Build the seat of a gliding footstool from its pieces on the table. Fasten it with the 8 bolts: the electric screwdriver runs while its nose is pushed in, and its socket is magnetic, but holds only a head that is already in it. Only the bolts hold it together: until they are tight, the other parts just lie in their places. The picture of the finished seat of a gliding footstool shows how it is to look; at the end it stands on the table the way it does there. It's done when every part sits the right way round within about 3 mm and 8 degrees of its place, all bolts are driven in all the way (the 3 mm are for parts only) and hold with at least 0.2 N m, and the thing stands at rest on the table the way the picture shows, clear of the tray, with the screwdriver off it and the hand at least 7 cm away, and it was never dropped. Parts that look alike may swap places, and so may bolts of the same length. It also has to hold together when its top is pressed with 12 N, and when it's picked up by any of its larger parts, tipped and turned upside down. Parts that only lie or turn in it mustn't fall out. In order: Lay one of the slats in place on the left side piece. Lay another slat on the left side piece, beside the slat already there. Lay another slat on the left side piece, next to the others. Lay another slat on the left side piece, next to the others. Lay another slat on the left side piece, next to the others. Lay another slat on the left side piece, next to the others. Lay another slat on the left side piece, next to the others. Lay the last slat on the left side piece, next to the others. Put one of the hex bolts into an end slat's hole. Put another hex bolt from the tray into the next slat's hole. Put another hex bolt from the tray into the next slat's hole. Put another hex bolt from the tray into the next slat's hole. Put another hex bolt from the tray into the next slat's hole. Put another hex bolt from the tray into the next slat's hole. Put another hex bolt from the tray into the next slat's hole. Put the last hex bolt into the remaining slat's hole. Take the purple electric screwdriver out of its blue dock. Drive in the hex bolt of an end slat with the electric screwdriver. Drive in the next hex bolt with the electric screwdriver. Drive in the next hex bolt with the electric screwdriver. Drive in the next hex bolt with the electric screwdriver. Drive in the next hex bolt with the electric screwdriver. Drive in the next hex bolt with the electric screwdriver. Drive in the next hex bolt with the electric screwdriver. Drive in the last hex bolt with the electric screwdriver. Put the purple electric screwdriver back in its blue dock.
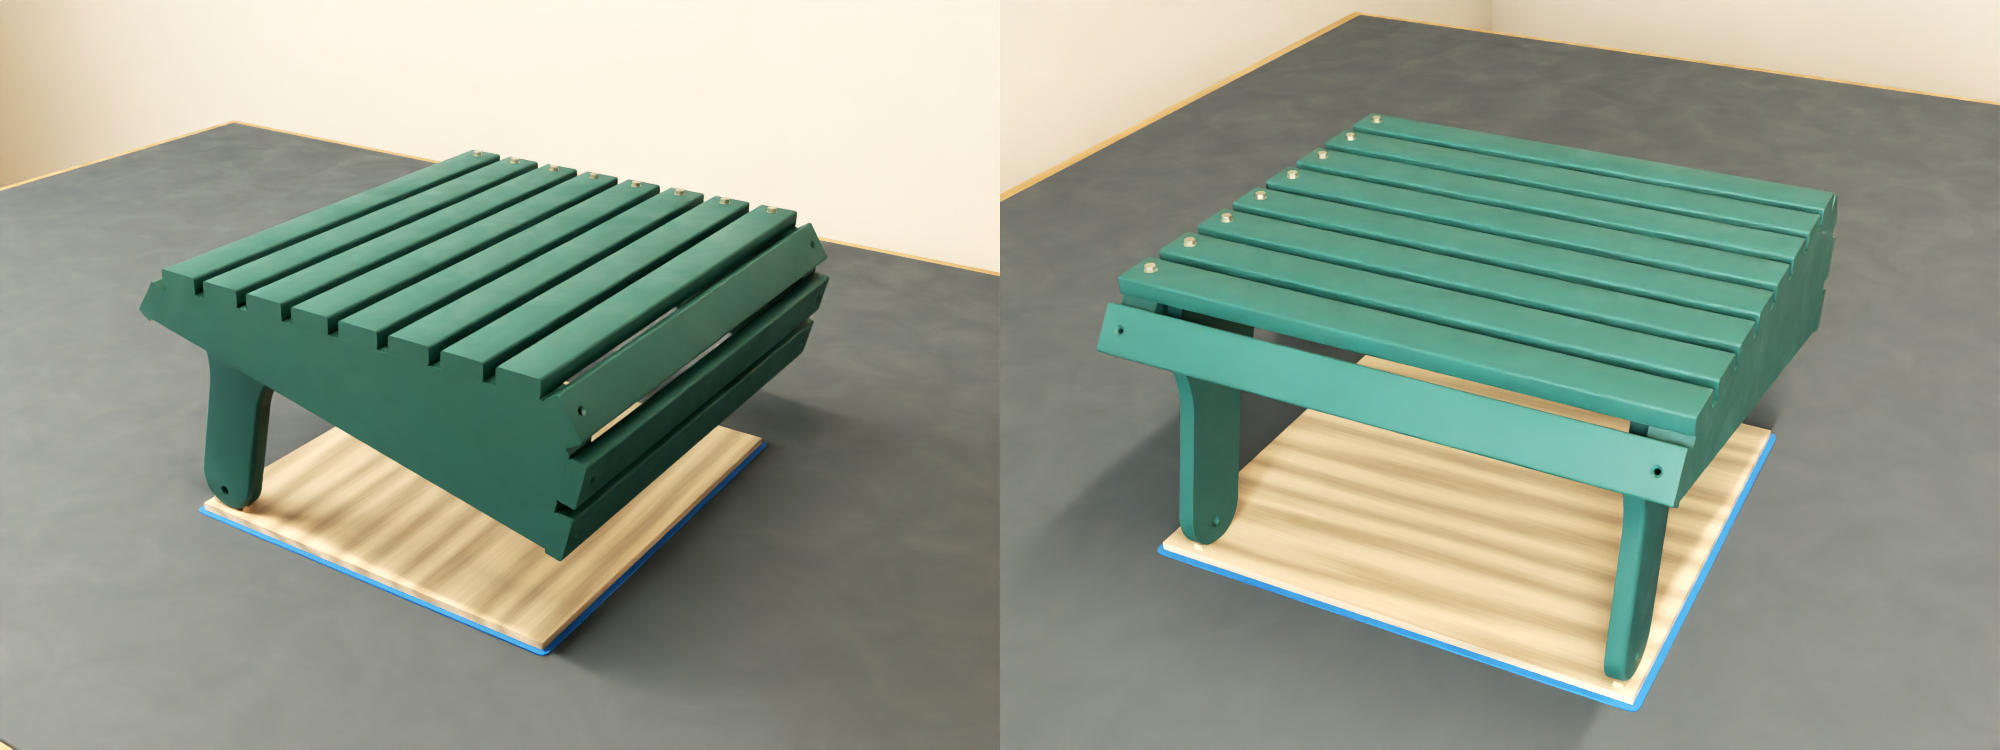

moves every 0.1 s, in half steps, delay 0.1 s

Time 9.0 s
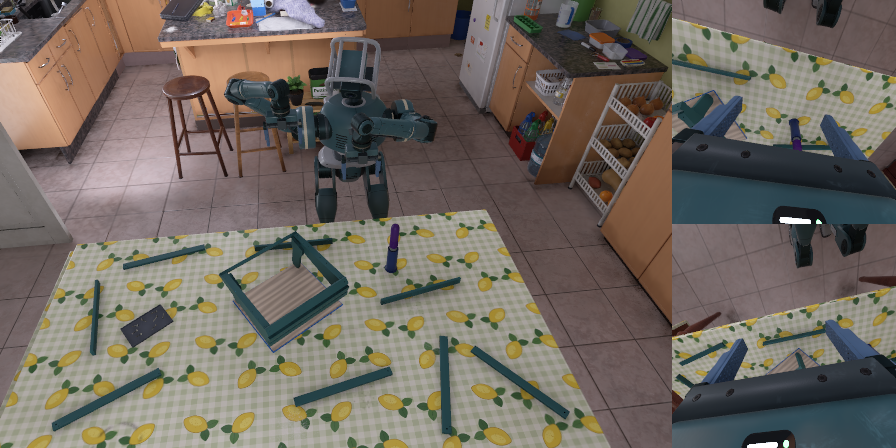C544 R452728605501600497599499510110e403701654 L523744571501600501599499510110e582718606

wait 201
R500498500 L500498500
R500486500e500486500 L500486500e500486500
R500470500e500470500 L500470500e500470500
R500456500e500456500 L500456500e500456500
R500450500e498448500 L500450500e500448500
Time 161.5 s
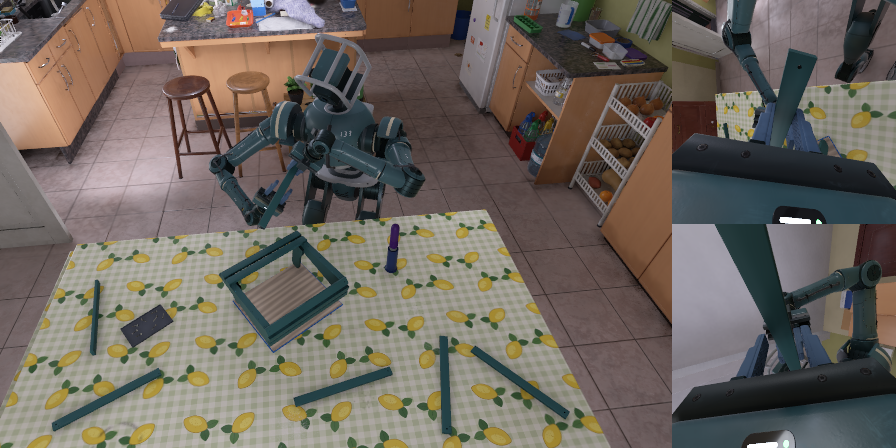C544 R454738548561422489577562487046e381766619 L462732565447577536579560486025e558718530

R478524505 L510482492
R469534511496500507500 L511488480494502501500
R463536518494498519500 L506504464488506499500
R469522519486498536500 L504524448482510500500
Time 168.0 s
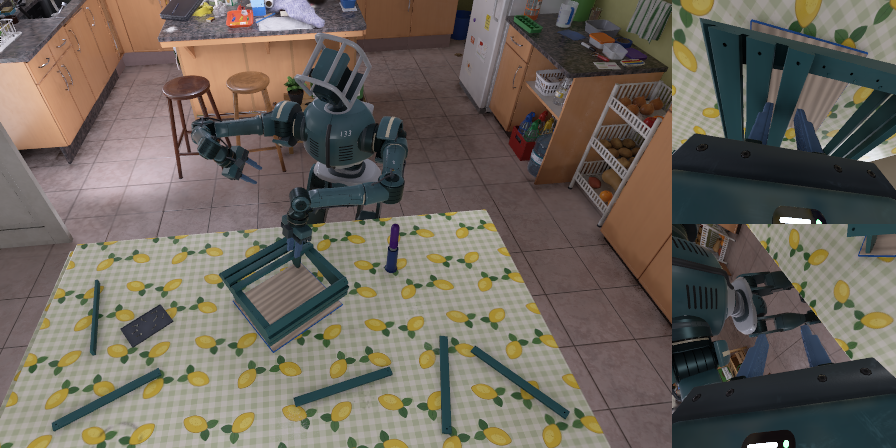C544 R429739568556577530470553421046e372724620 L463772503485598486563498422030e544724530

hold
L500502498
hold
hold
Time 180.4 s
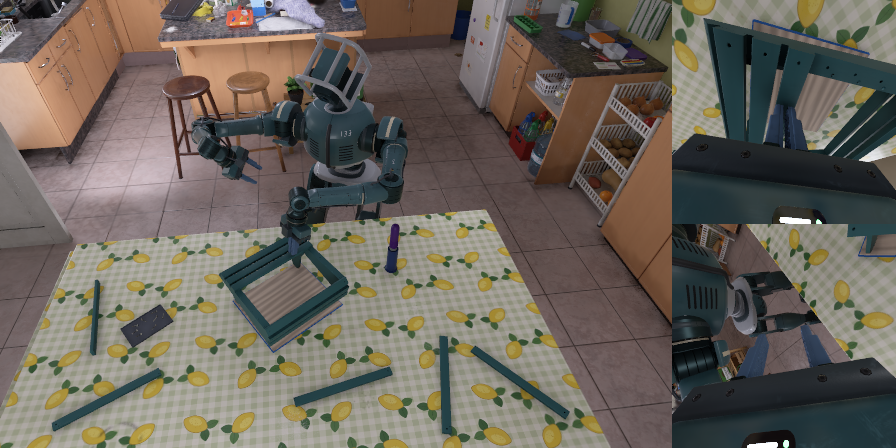C544 R429739568556577530470553421046e372724620 L463773504485598485563498423005e543725530

L492506508
hold
L498506501
L500506498
L503506497
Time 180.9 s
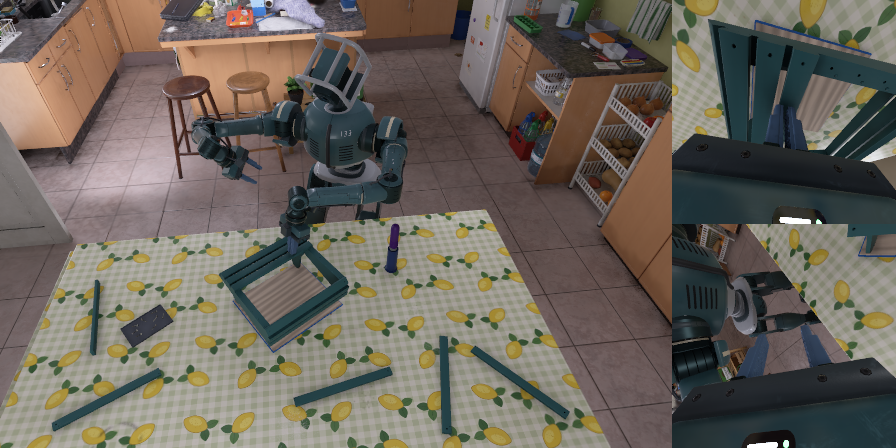C544 R429739568556577530470553421046e372724620 L462773505485598486563498422005e542725530

L505496495
L508480494
L512466491501492504540
L526470485502476509540
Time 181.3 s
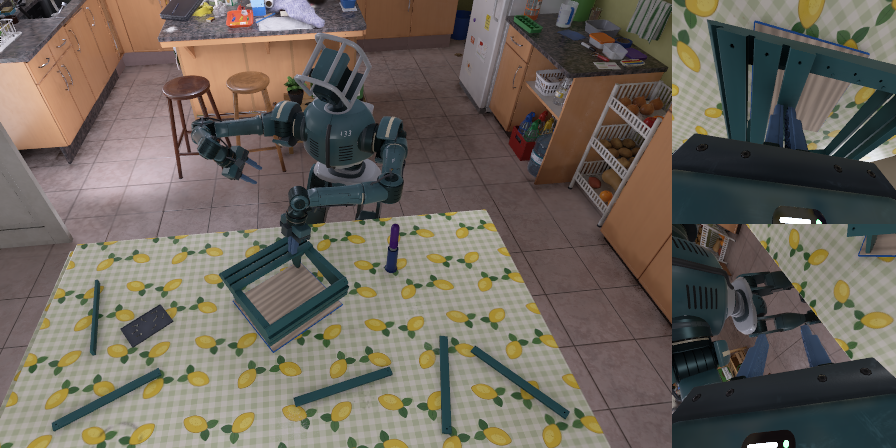C544 R429739568556577530470553421046e372724620 L463771504485598486563499422005e543724530

L542482477506460512536
L558492472510446517500
L565496468512440521500
L565492466512438521500
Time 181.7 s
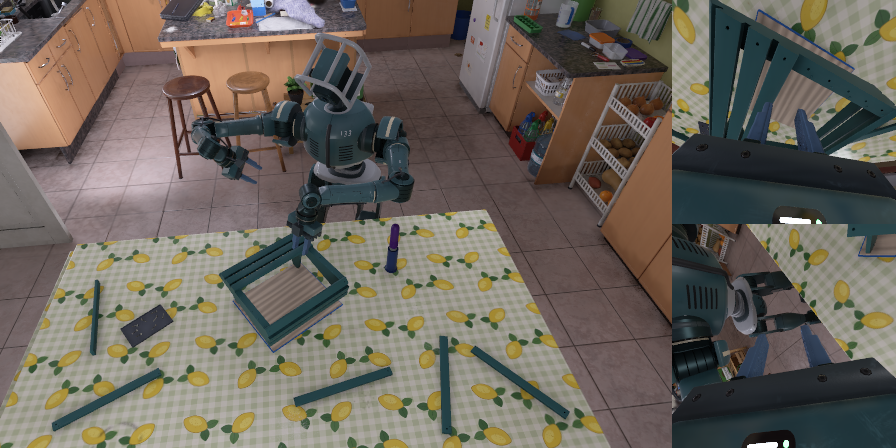C544 R429739568556577530470553421046e372724620 L472767500480597485582508443037e553723529

L564490463512436519500
L563492465512436519500
L567498466512438521500
L571504467512438521500
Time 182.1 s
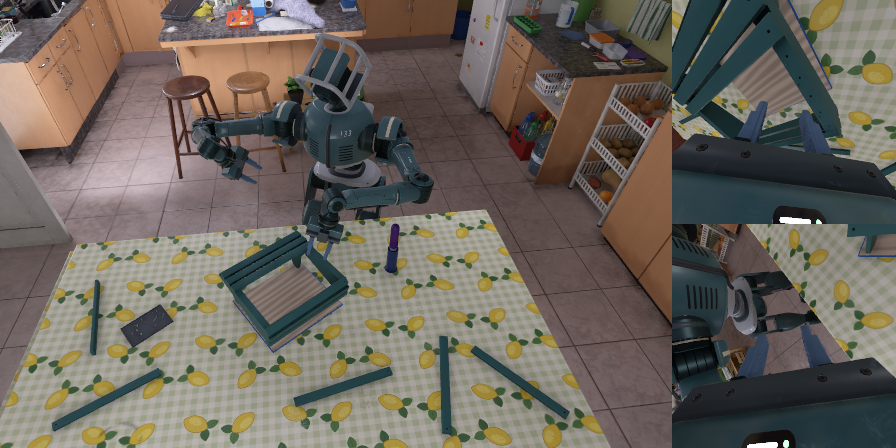C544 R429739568556577530470553421046e372724620 L486765493473595482596526489046e569725530

L574510466512438519500
L574516466512438521500
L574520466512438521500
L576522464513438522500
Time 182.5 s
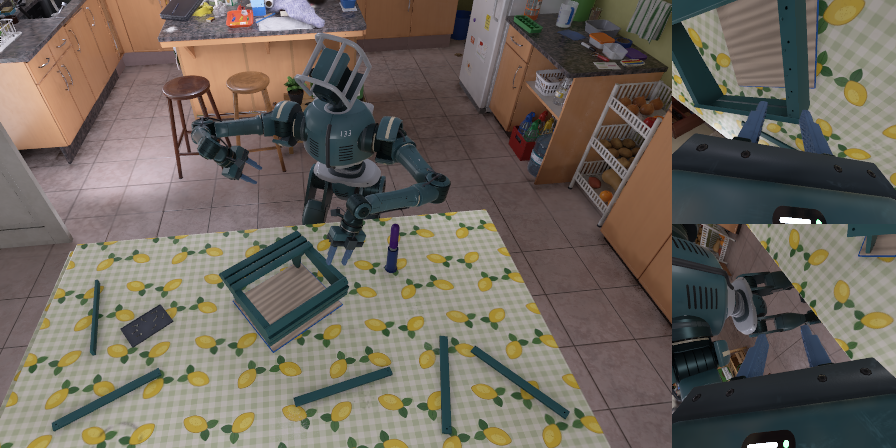C544 R429739568556577530470553421046e372724620 L501767486467591476585540536046e584729535

L576524466513438524500
L576526466511436523500
L574530466511438523500
L572538463511438523500
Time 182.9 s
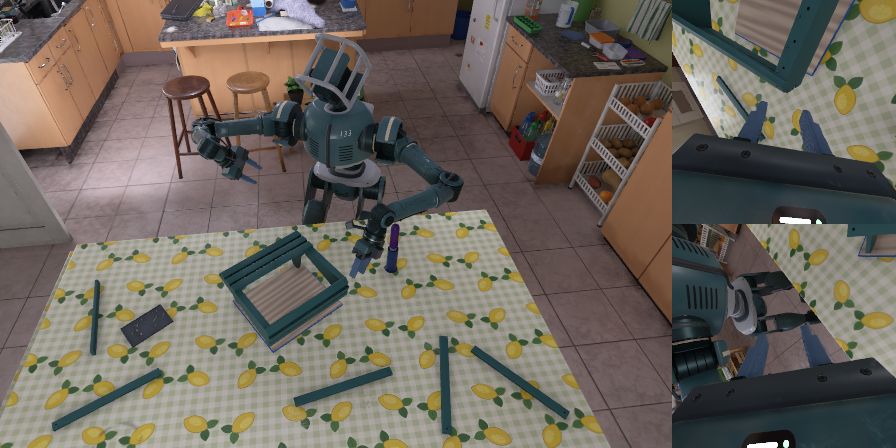C544 R429739568556577530470553421046e372724620 L517772478465588468550546573046e596733541

L574542462509438523500
L577540460509438525500
L579536461508438527500
L579532461506440526500
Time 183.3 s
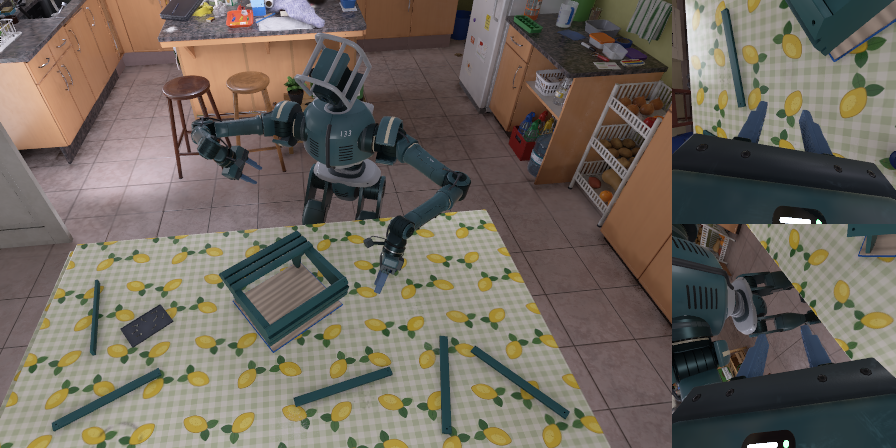C544 R429739568556577530470553421046e372724620 L533781470466585459502544590046e603737547

L577532458506440526500
L577534458506438528500
L581536459504438528500
L582536457502440527500
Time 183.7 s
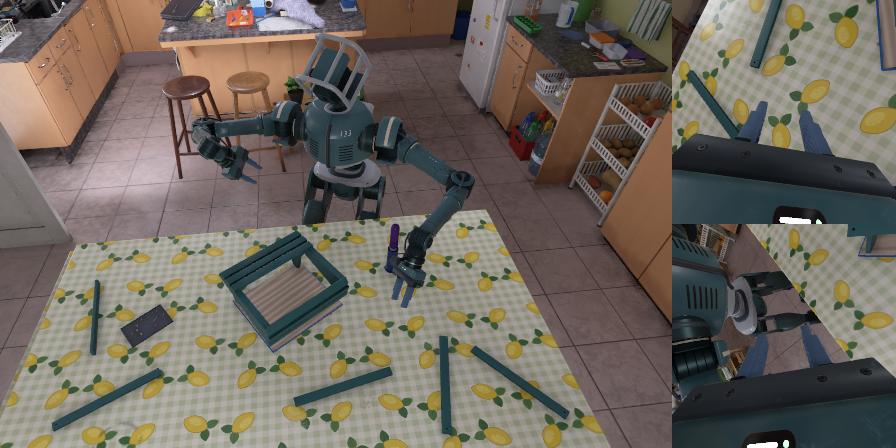C544 R429739568556577530470553421046e372724620 L550788460471580449453535581046e608740551

L582536457502440529500
L584538458499440531500e503508505
L583540460499442531500
L583538460497444530500
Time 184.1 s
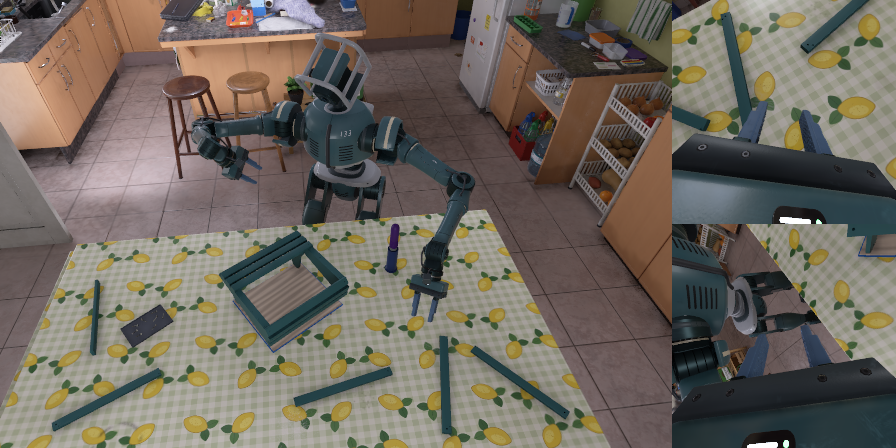C544 R429739568556577530470553421046e372724620 L568796451479576438416519551046e609742553

L574532464496452528500
L555522474496466519500
L532514485497480512500
L514506493499490504500
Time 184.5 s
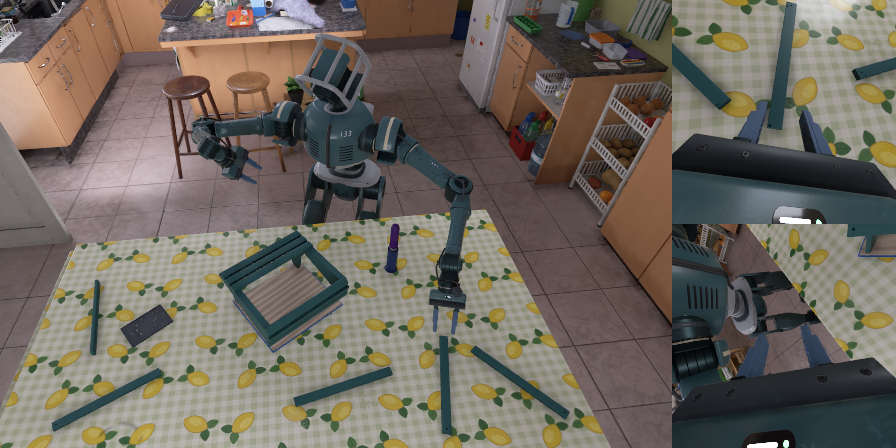C544 R429739568556577530470553421046e372724620 L584803443488571431402501518046e607746552

hold
hold
hold
hold
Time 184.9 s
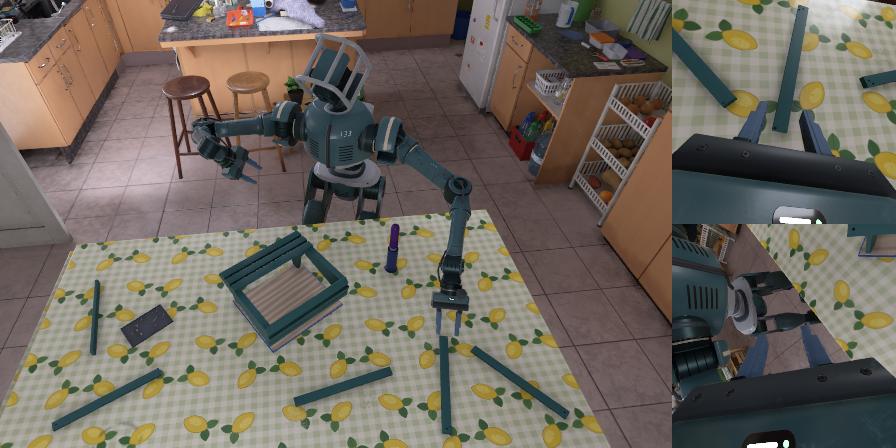C544 R429739568556577530470553421046e372724620 L585803442489570430401499514046e607746552

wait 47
L498504500500500500503
L497518495
L496534491500502500495
L496538493
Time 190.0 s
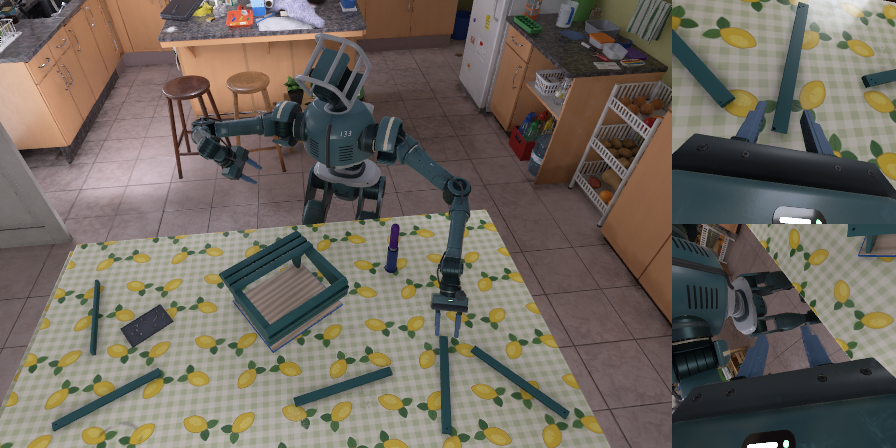C544 R429739568556577530470553421046e372724620 L585806441489571430401499514049e606747551

L497534497
L498528500
L500526500
L500516500
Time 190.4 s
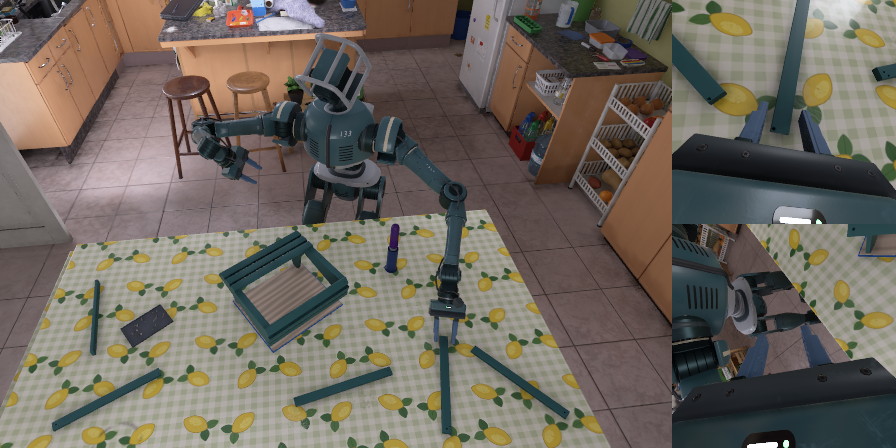C544 R429739568556577530470553421046e372724620 L584813440489571430401499515044e603751549

hold
L500500500
L500500500500500500460
L500500500500500500460
L500500500500500500460
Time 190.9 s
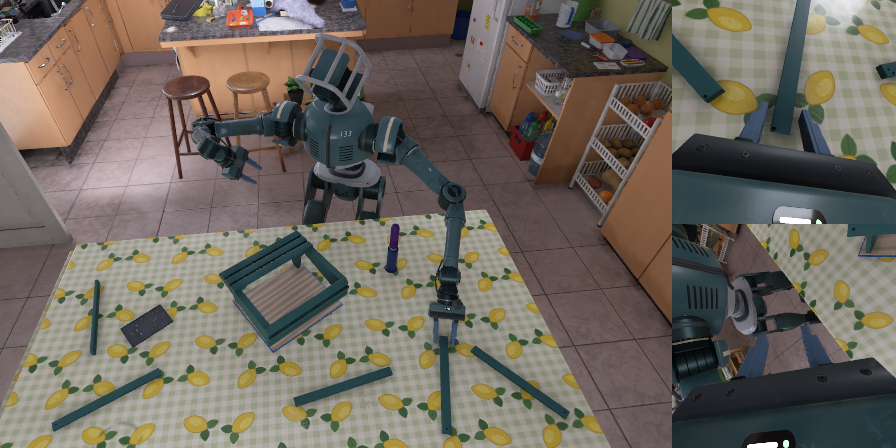C544 R429739568556577530470553421046e372724620 L584815440489570430401499515040e602752549

hold
hold
hold
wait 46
R500500500500500500503 L500498500
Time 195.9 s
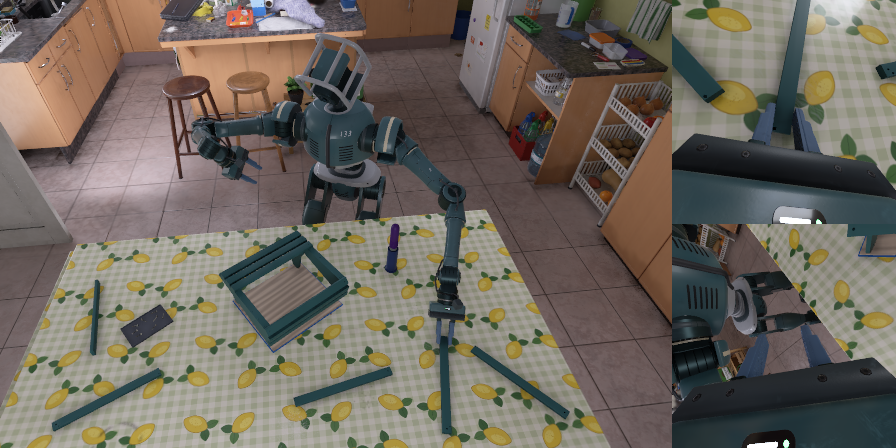C544 R429739568556577530470553421046e372724620 L584815440489570430401499515025e602752549

R504498499494494499500 L500484500
R509496498488486499495 L500464500
R517490496480478497500 L500444498
R524484495472470496500 L499432498
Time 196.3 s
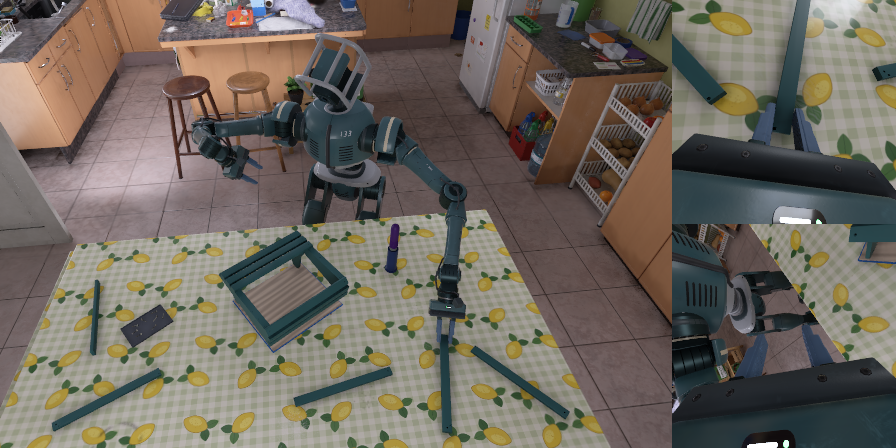C544 R430739568555578530474550417049e372724619 L584811440489571430401499515025e603750549

R526482494468464497500 L500414500
R528480492468460497500 L501402502
R528480492468458497500 L502398500
R528480492466458498500 L500398498
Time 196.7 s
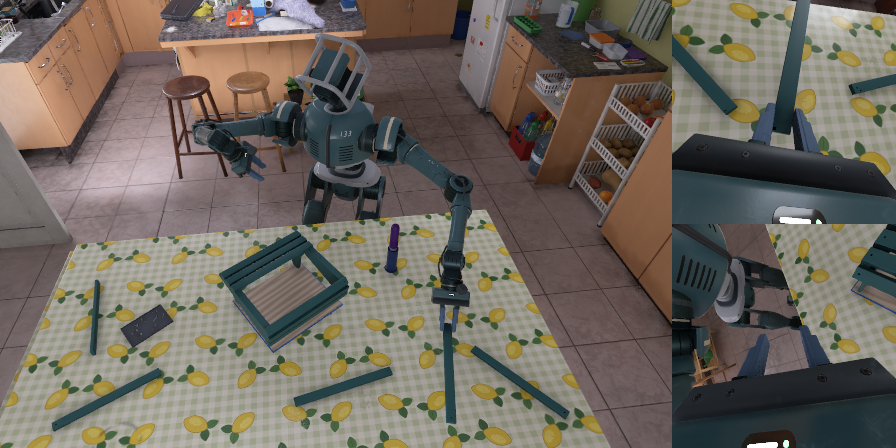C544 R436734567550583525499529404044e374722614 L584793440489571430401499515025e607743551

R528482492466458498500e512486476 L500398500
R530482493467458499500 L502396500
R531482491469456499500 L502396500
R531482491469456499500 L500396502
